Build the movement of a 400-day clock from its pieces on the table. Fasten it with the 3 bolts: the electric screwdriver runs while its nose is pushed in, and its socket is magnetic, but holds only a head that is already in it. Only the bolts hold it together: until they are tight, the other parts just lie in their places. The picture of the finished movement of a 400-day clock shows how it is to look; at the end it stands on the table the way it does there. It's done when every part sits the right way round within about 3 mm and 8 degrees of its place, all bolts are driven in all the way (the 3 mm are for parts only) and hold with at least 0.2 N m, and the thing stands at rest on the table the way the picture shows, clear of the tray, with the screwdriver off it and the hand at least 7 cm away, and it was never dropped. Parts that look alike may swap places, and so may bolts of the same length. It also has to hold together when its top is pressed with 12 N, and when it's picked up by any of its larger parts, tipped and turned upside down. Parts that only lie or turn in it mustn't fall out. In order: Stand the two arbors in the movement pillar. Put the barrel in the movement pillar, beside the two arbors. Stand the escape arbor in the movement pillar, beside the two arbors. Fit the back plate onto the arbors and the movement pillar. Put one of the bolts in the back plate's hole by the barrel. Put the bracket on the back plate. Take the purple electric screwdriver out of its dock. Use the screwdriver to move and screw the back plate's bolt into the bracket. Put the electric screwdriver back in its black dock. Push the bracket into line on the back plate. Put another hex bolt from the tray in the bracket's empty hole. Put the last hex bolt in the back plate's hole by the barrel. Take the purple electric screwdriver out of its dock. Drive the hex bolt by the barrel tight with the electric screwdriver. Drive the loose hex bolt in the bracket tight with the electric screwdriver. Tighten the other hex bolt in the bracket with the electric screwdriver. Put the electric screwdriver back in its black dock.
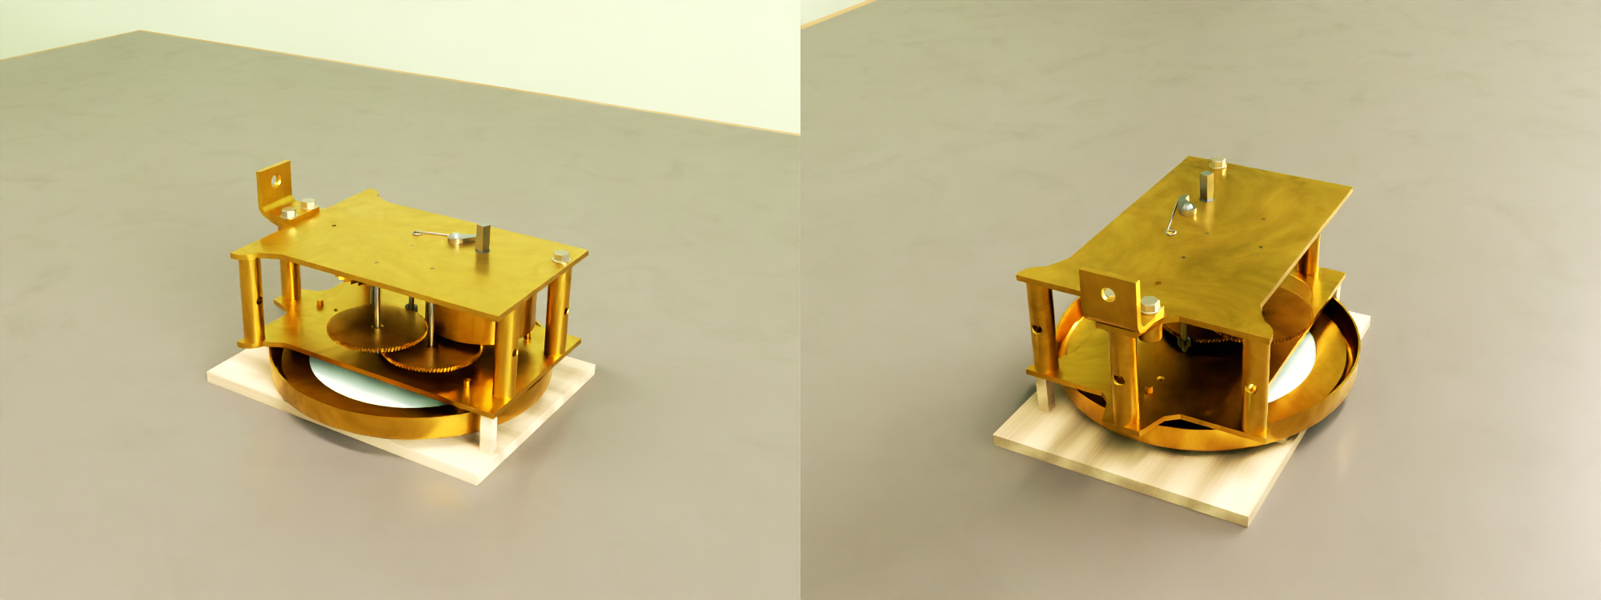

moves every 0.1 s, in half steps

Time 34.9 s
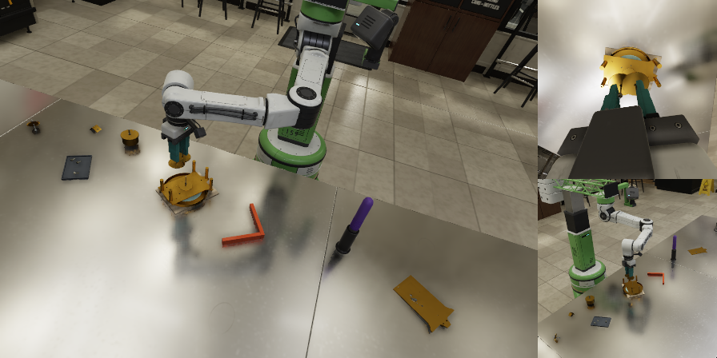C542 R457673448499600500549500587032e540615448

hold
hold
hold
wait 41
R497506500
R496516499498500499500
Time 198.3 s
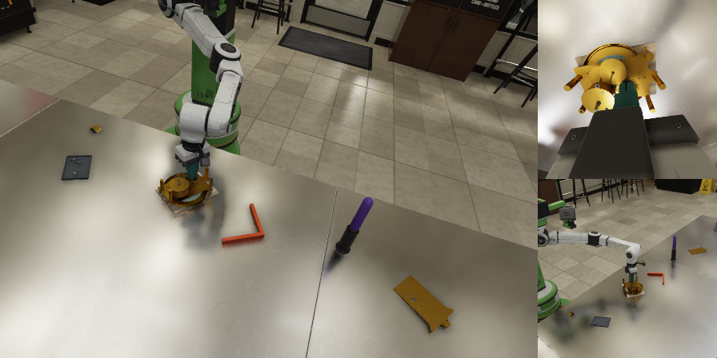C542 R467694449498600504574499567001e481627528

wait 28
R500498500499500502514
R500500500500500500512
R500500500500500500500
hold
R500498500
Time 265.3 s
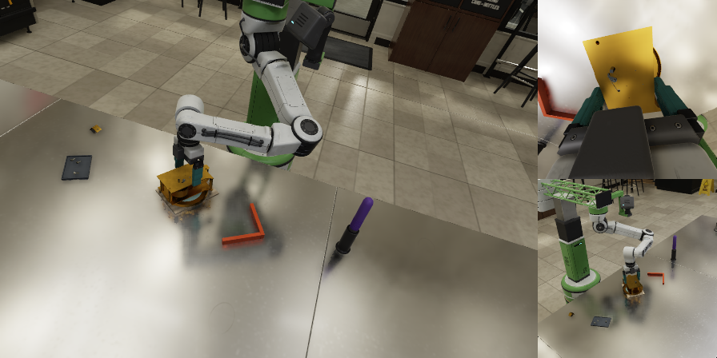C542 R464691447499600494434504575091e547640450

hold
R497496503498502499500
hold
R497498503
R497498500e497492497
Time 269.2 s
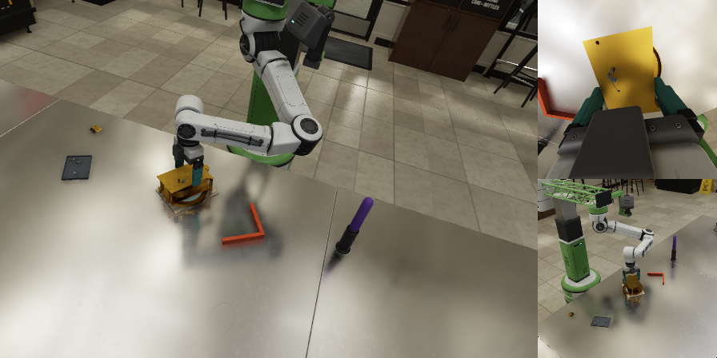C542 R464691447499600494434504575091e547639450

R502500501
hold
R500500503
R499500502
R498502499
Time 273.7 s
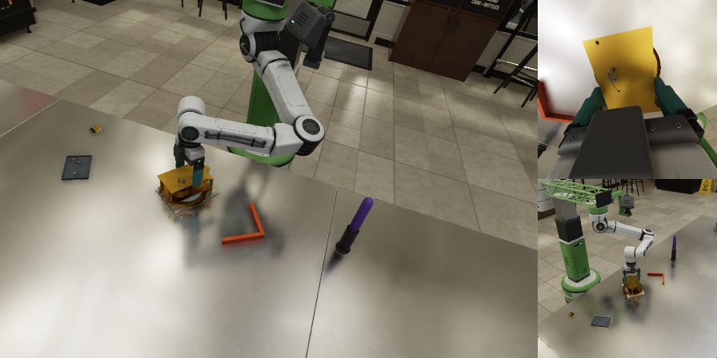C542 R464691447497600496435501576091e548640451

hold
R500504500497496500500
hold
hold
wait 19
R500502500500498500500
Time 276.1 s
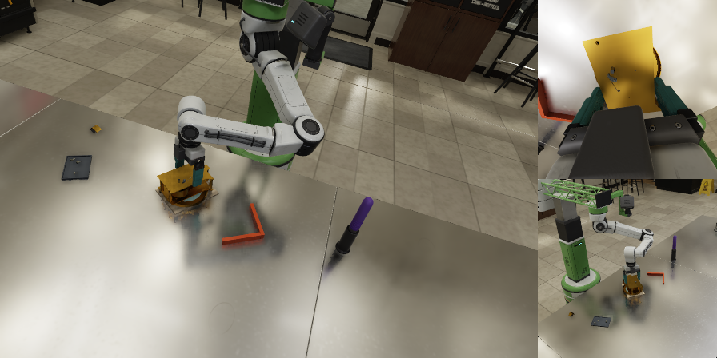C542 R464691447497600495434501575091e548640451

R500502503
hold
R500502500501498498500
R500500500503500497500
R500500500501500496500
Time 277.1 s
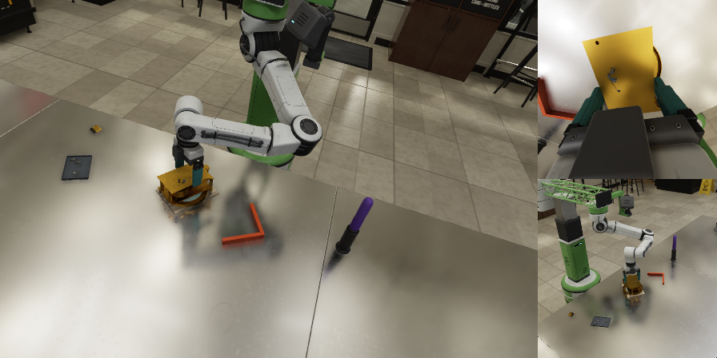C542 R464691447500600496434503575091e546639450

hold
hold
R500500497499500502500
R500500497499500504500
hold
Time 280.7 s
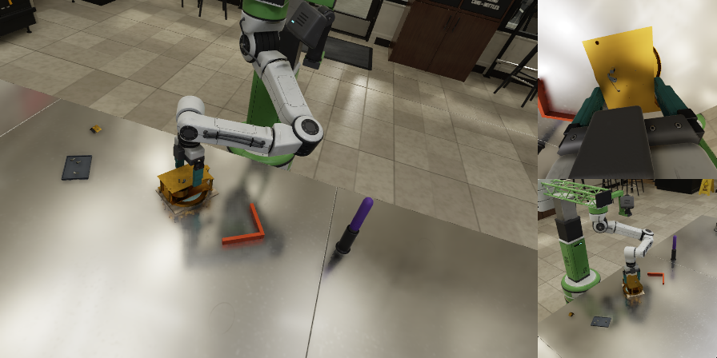C542 R464691447499600496434502575091e547640450

R500500500
R500498500500500497500
hold
R498498499
R500498497501502498500
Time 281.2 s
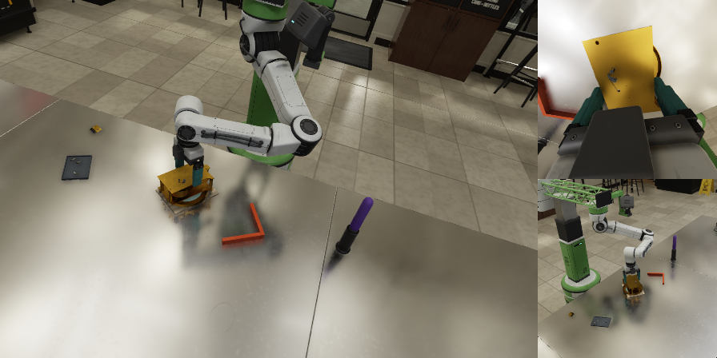C542 R464691447500600496434503575091e546640450

R500498497
R500498497502500501500
R498500499500500503500
R498500499497500503500
R498502499497500503500
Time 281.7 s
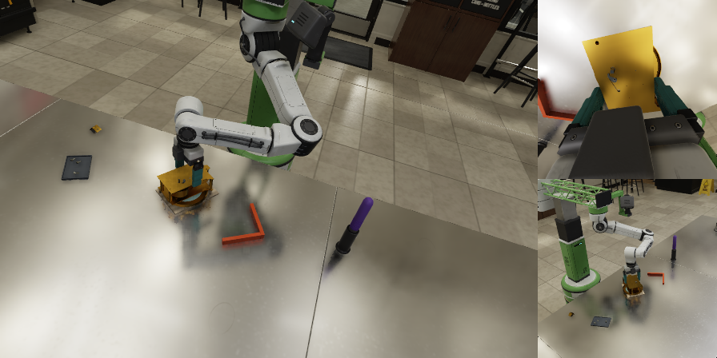C542 R464691446499600497434502575091e547640450

hold
R500502497497500503500
R501502498497498503500
hold
R500502500
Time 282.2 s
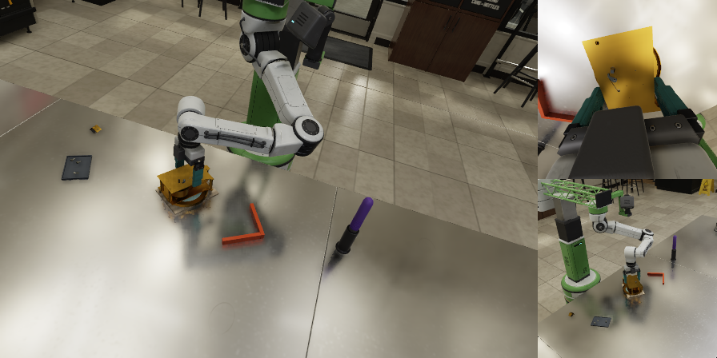C542 R464691447497600496434501575091e548640451

hold
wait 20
R500502500500500497500
R500500500501500493500
R500498500
hold
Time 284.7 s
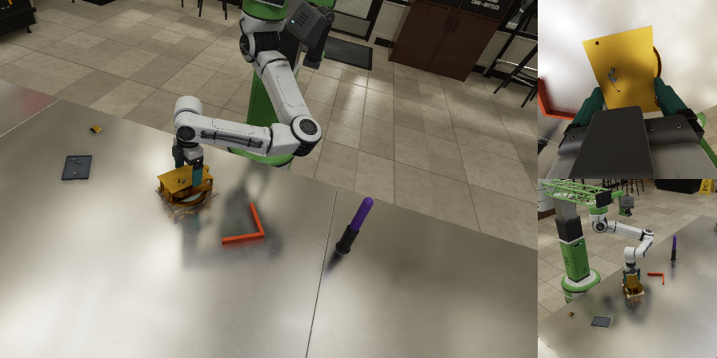C542 R464691447500600497434503575091e546640450

R500500500500502500500
Re503494500
R500500500500500503500
hold
R501502498500500503500
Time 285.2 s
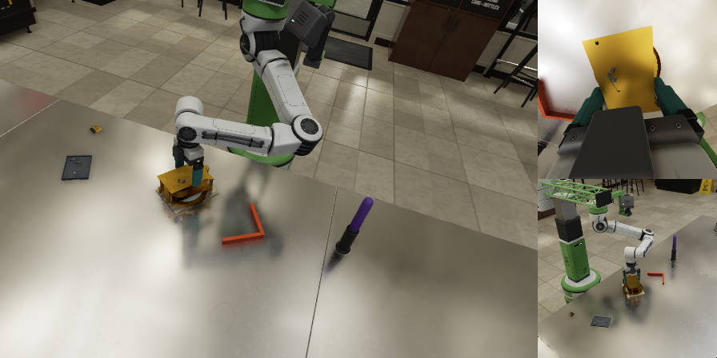C542 R464691447499600497434501575091e547639450

R501502498497500503500
hold
R502502501499498502500
hold
hold
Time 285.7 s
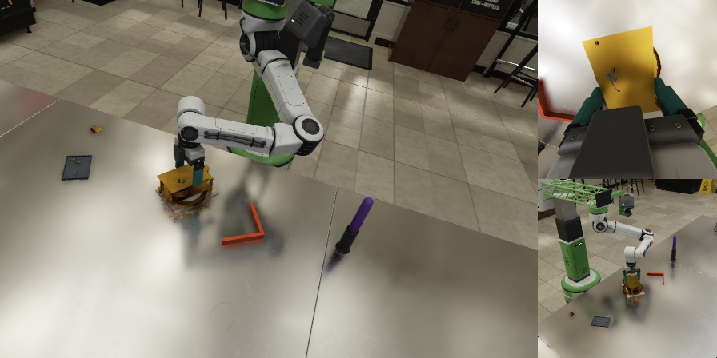C542 R464691447498600497434501575091e548640451

R499504502
hold
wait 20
R500502500
R500500500501498496500
R500498500501498493500
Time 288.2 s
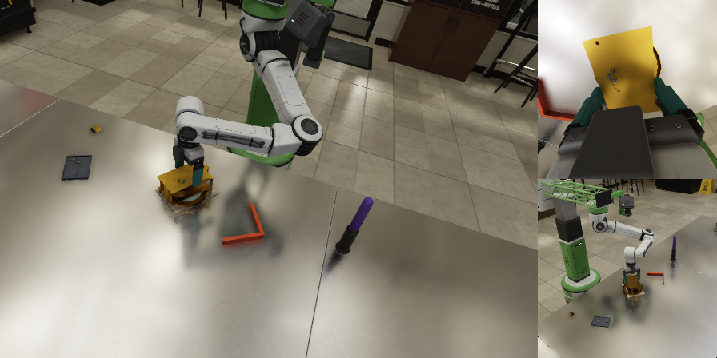C542 R464691447500600497433502574091e547640450

hold
R500498500501498498500
R499500502
R499500502500500500500
R499500502499500502500
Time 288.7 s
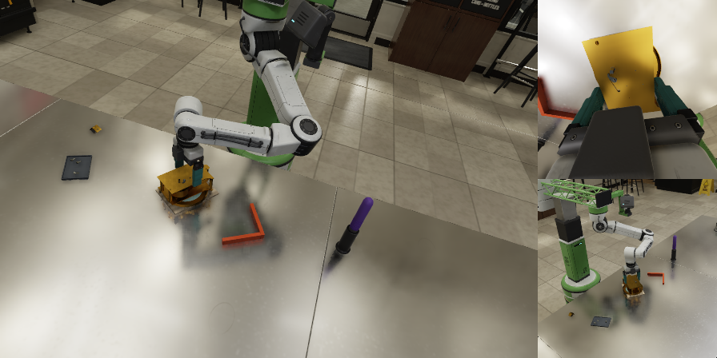C542 R464691447500600497433502574091e546639450

R499502502499500504500
hold
R500502500
R500502500499502502500
R501502498
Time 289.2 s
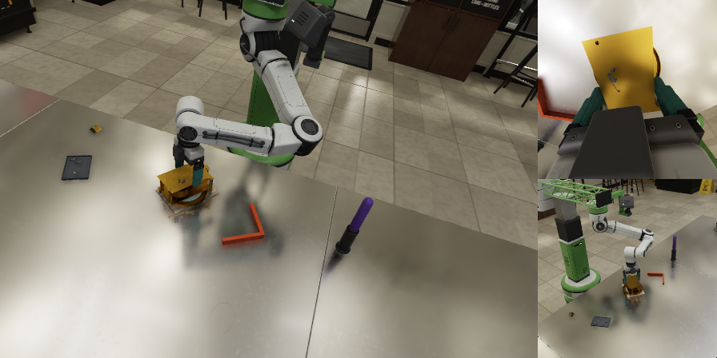C542 R464691447498600497433501574091e547640451

hold
R502504501
R502504501
hold
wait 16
R499504502500498500500
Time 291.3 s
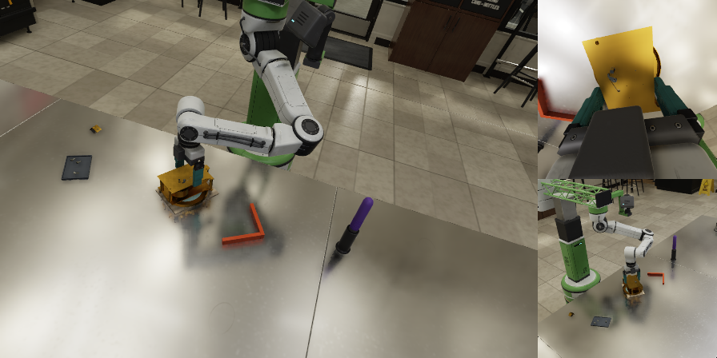C542 R464691447498600497433501574091e548640451

R499502502
R500502503500498500500
hold
R502500501500500497500
R502500501501500496500
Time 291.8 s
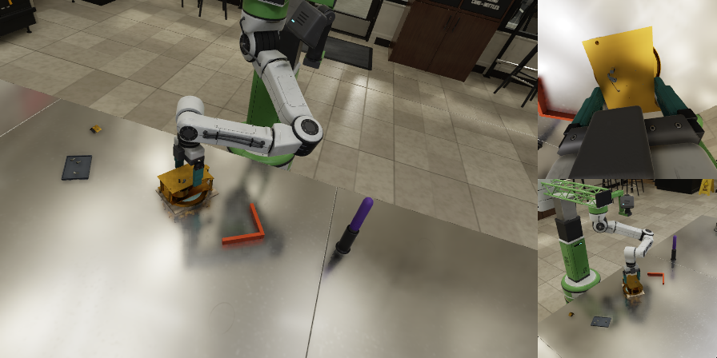C542 R464691447499600497432502574091e547640450

R500500500501500496500
R500498500
R501500498498504499500
R501500498498506499500
R501500498500504500500
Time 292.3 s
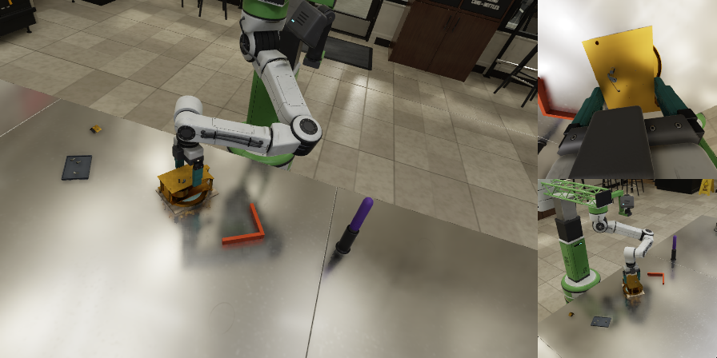C542 R464691447500600496434503575091e546639450

R501500498
R501500498502502501500
hold
R501500498499500502500
R501500498497500503500
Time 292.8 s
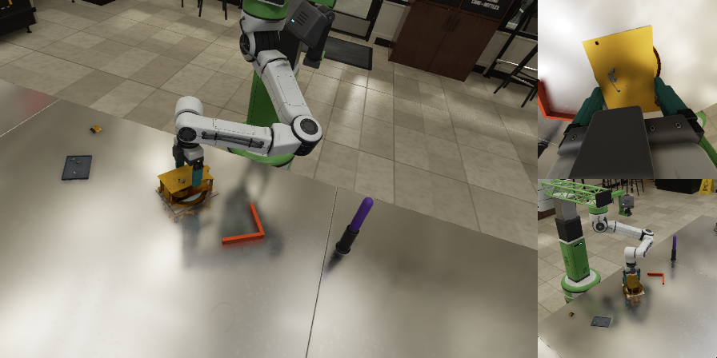C542 R464691447499600498435501576091e547640450

hold
R501502498499498502500
hold
R500502500499496502500
hold
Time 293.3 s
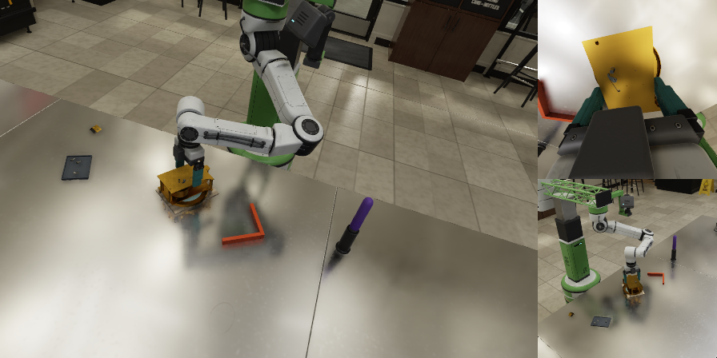C542 R464691447498600497434501575091e548640451

hold
hold
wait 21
R502498501
R500496500
R500494500
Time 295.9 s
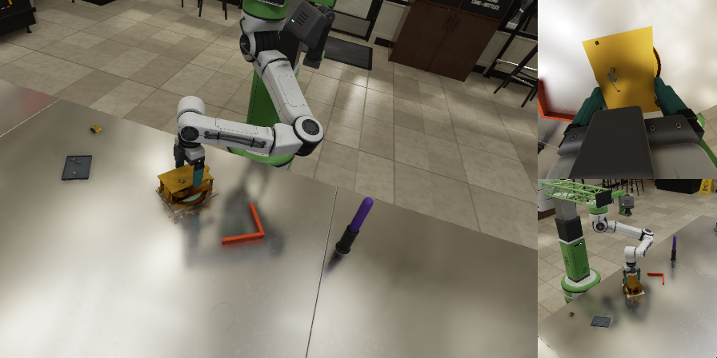C542 R464691447497600497434501575091e548640451

R499490502
R500488503
R500488503
R502486501
R500484500
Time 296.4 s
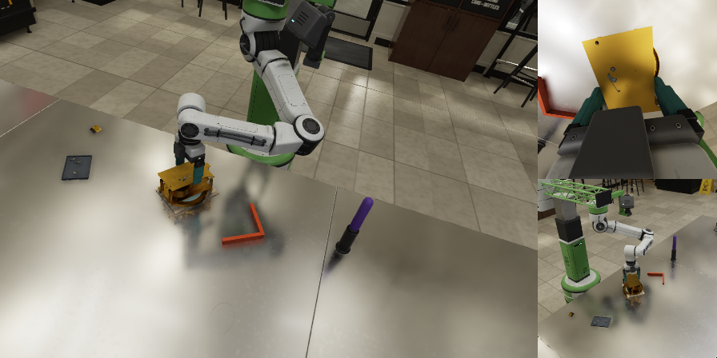C542 R465688447497600497434501575091e548639451

R500484500e498486490
R500480500
R503472497
R517474483
R534486463
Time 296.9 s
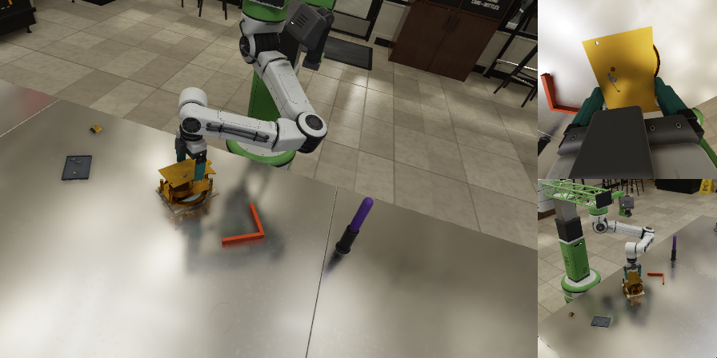C542 R467683444497600497434501575091e549636449

R549490445
R559492437
R559492437e540480521
R549494445
R536494460
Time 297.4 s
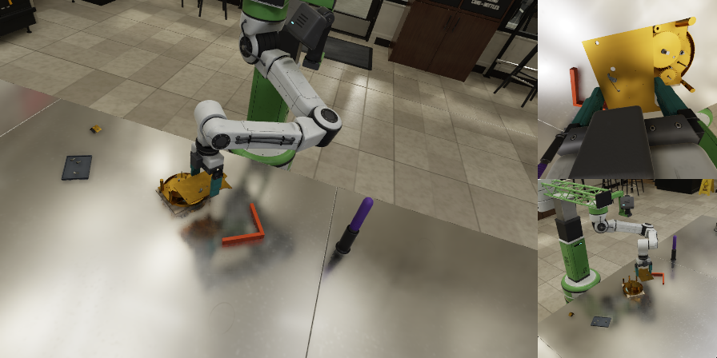C542 R480682429497600497434501575091e559632455

R525496474
R514496486
hold
hold
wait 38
R499496502
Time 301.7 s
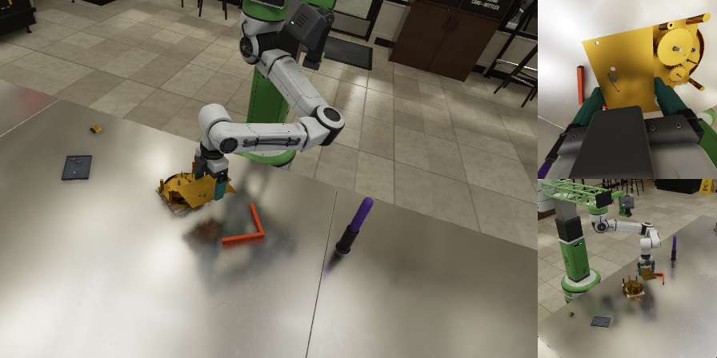C542 R483682426497600497434501575091e561632456

R492496509
R483498517
R469498531
R458498543501500498500
R448500555e461504478
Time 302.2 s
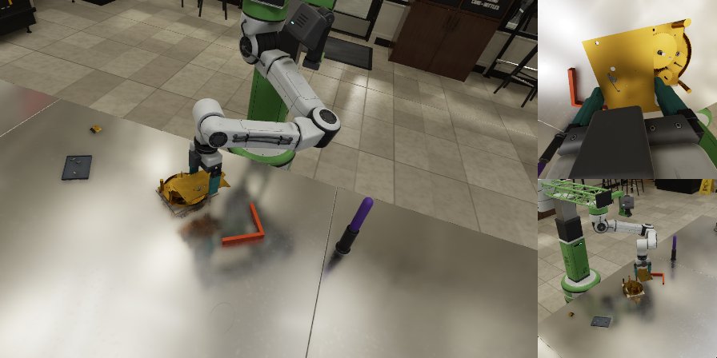C542 R477682433498600497434501575091e558633454

R444504560
R447504557
R456504549
R472506534
R484510518
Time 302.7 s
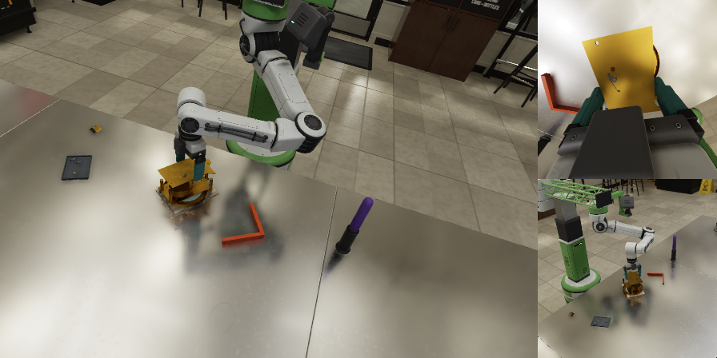C542 R465684446498600497434501575091e548636449

R494508508
hold
hold
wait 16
R500502500
R500506500
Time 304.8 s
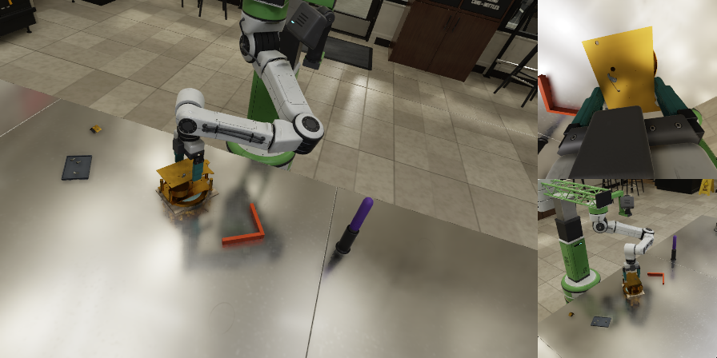C542 R464685447498600497434501575091e547637449

R500508500
R500506500
R500504500
R500502500
R500502500
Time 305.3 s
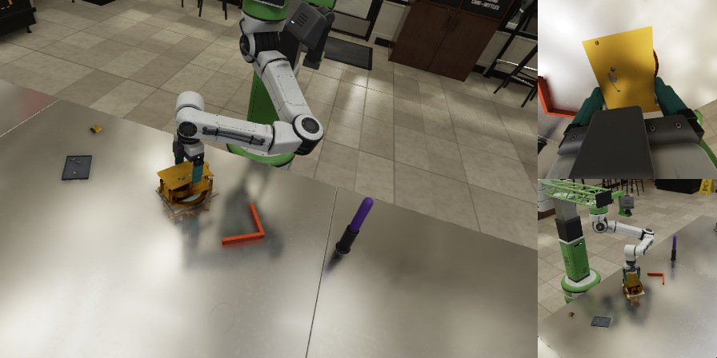C542 R464687447498600497434501575091e547638450

R502504501
R502506501497500500500
R500506500497500497500
R500506500498500496500
R500504500498500496500
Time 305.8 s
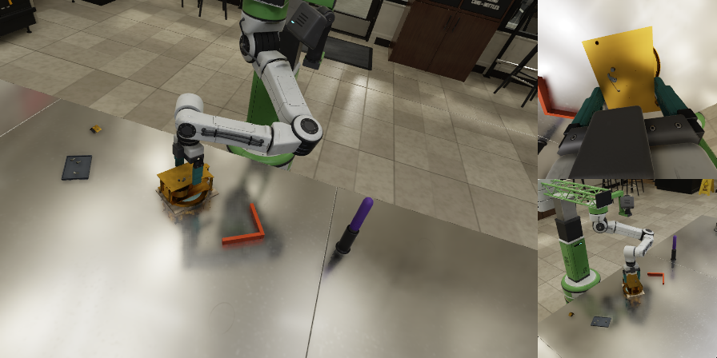C542 R464690447500600496434503575091e546639450

R502504501495500496500
Re497492495
hold
R499496502
hold
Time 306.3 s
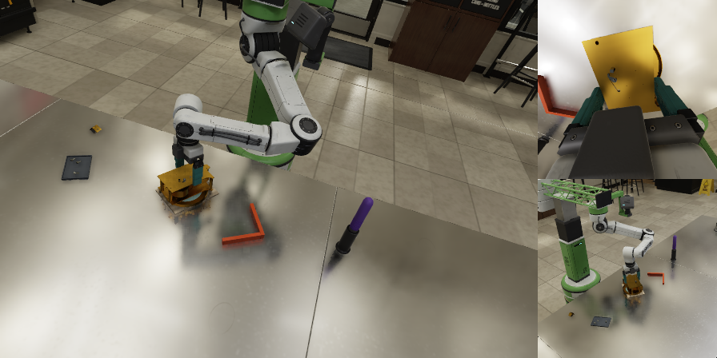C542 R464690447502600494434505575091e546638449

hold
hold
R500498500500502500500
R498498499
R497498500500502500500
hold
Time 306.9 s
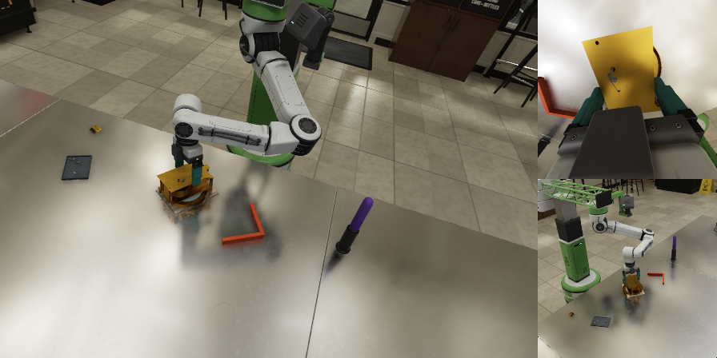C542 R464691447501600494435505575091e545638449

R499498502
R497498503
hold
R499500502
hold
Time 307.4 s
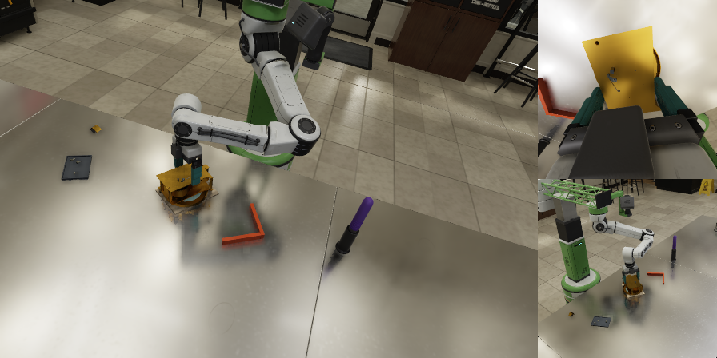C542 R464691447501600494435505576091e545638448

R500500500
R498500499
hold
hold
hold
R500502500
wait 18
R501502498
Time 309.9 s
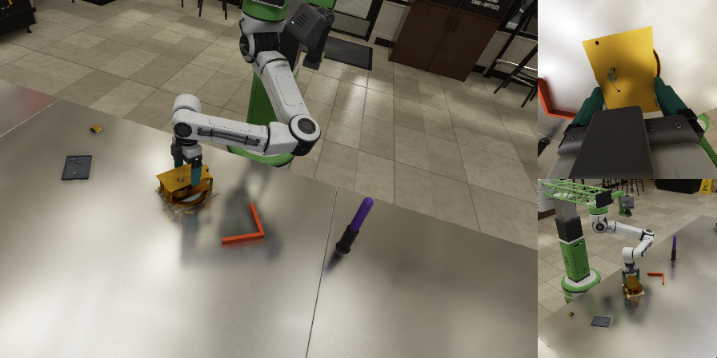C542 R463691447501600494435505576091e545638448

R503502497503498500500
R504502498
R504502498502498501500
R504502498
R504502498
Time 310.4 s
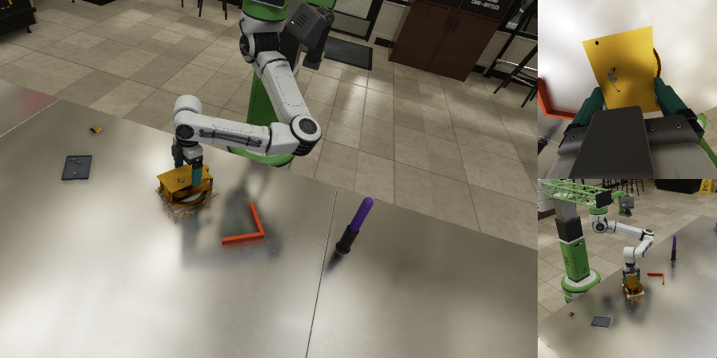C542 R464691447500600496434504575091e546639449

R503500500
R504500501
R503500503
R500500503
R499500502
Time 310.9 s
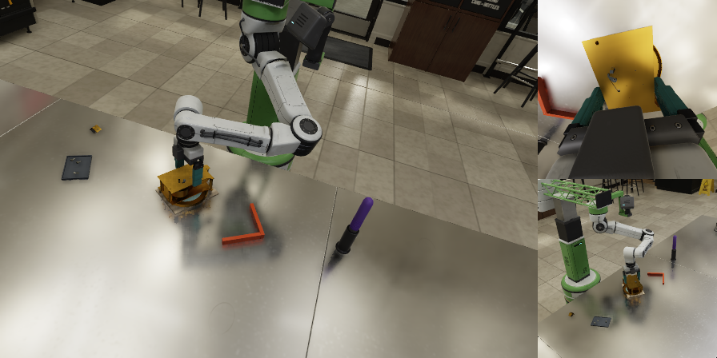C542 R464691447501600496434504575091e546639449

R497500500
R498500499
hold
hold
R500500500500498500500
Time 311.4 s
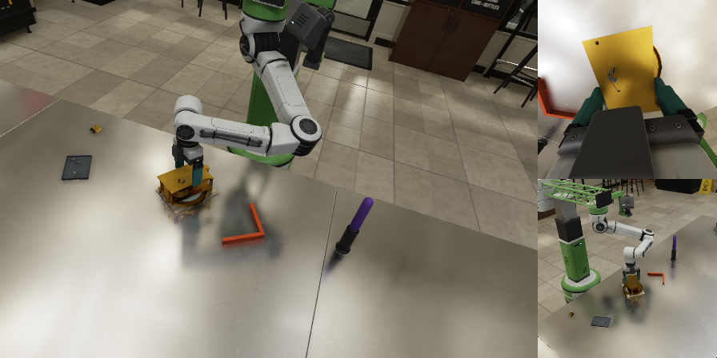C542 R464691447501600496434504575091e546639449

hold
hold
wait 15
R498500499503500500500
hold
R498498499
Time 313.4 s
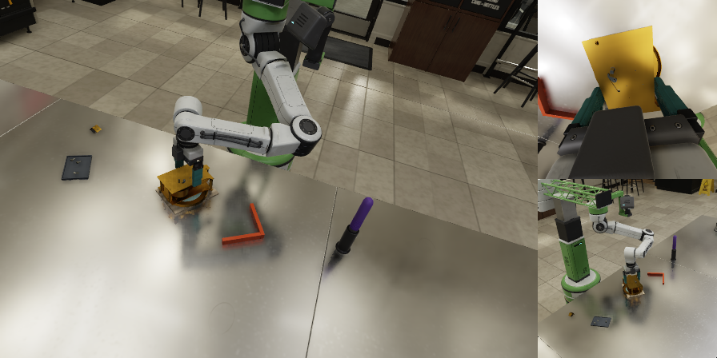C542 R464691447501600497433502575091e546639449

R498498499500500500500
R498498499499500502500
R498500499500500503500
R498500499499500504500
hold
R498502499
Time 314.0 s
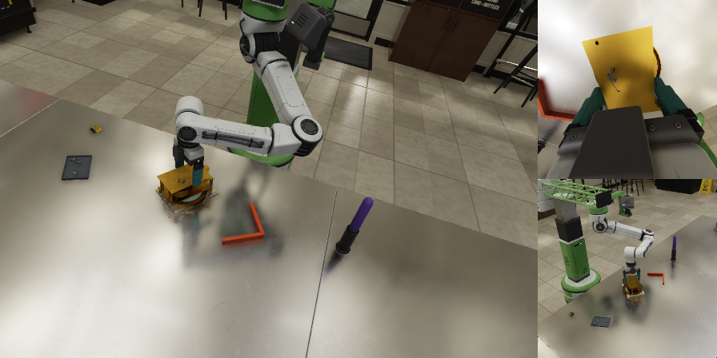C542 R464691447499600497433501575091e547640450

hold
R498502499499500502500
R501502498
hold
hold
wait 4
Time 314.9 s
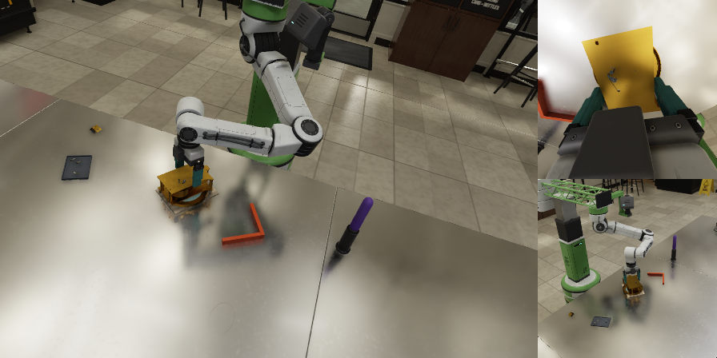C542 R464692447498600497434501575091e547640450

hold
hold
hold
hold
hold
hold
hold
hold
hold
hold
hold
hold
hold
hold
hold
hold
hold
hold
hold
R501500498500500500514
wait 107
R500494500
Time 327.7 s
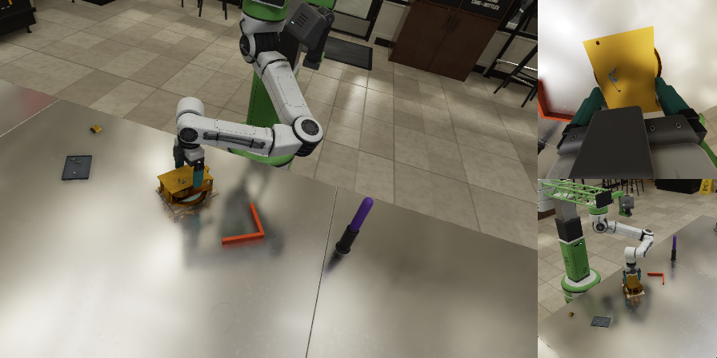C542 R464692446498600497434501575094e547640450

R500482500
R497466503500500500460
R490452505500500500460e489470485
R472454505500500500460
R438474505500502500500
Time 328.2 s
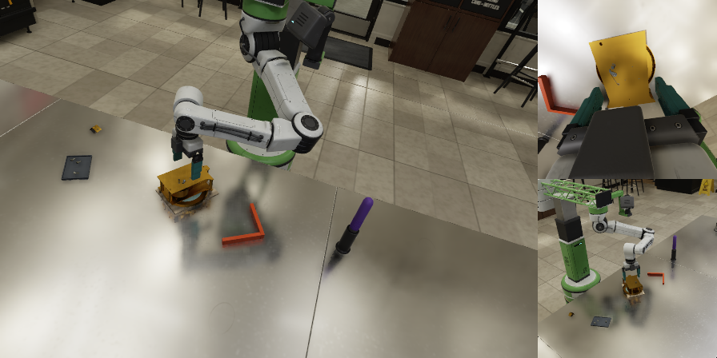C542 R462683447498600497434501575093e544635447

R408494506500504500460
R396500509501504498460
R393502509501504498460e391494474
R393504509500504500460
R393506509500504500460
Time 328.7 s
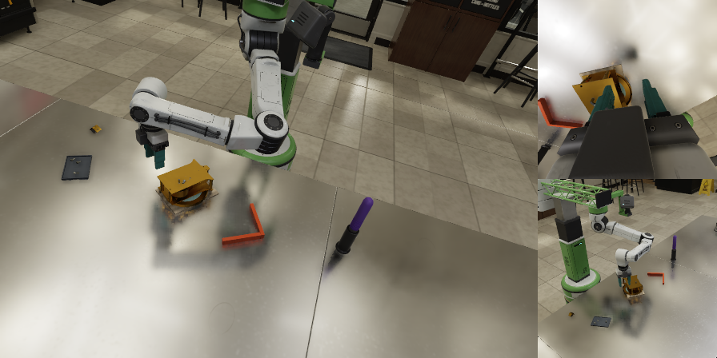C542 R436682449499600498436501577048e517634440

R393508509500504500467e395494495
R393504509
R393500509500504503500
R392500510502504501500
R390502512500504500500e394484520
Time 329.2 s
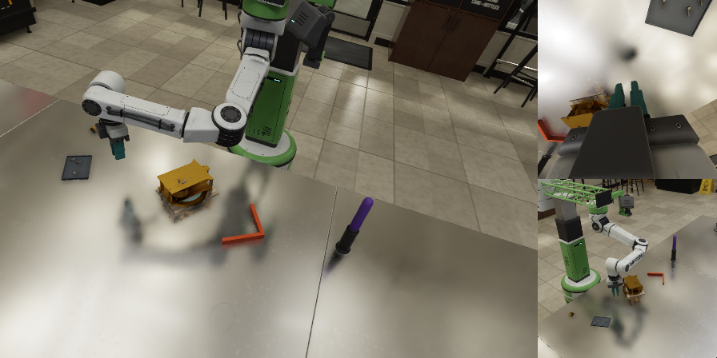C542 R410684452499600499439500579015e489633441

R390504512499504502500
R392504510499504502500
R392506510500504500500
R393504512500504500500
R404508511e409480552
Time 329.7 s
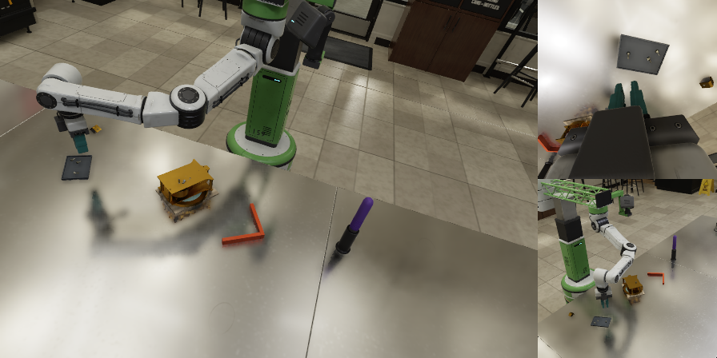C542 R378685455501600500442500581015e460629452

R422514505500502503500
R446520502
R473524498499502502500
R491522498
hold
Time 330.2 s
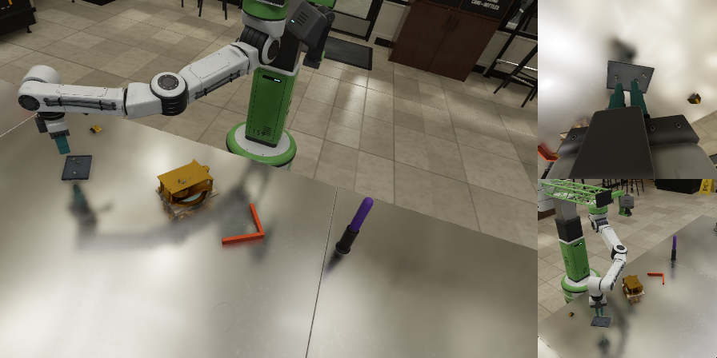C542 R366690456500600500443500582015e448628461

hold
hold
hold
hold
R500500500
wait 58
R500500500500502500503
R502500501500508500500
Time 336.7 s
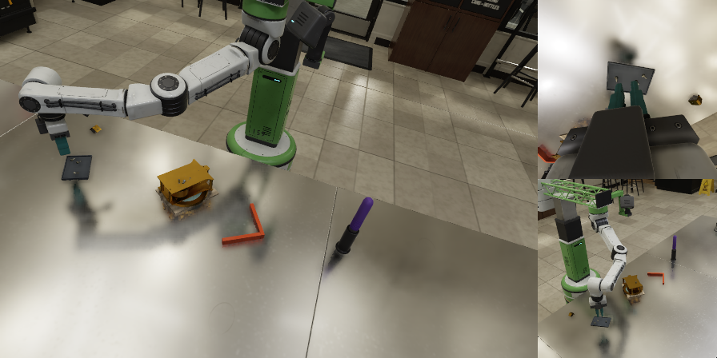C542 R366691456500600500444500583015e448628461

R502502504500516500500
R502504504500528500500
R503506505500540500495
R505506507500550500500
R504506508500558500500
